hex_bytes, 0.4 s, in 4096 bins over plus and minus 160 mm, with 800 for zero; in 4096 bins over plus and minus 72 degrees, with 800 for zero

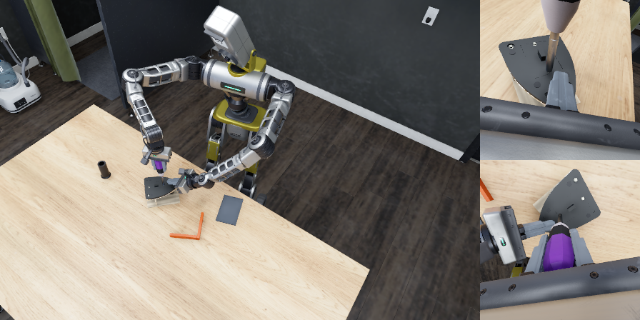R -285 1253 996, 1 100 -1, -98 1 18, 32. L -251 1366 1005, -82 49 31, 35 0 94, 0. Base. Camera 2222, 4 76 64, 100 -5 0

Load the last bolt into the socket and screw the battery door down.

8007FE835800800800FF3800800800800800800FA5800800800
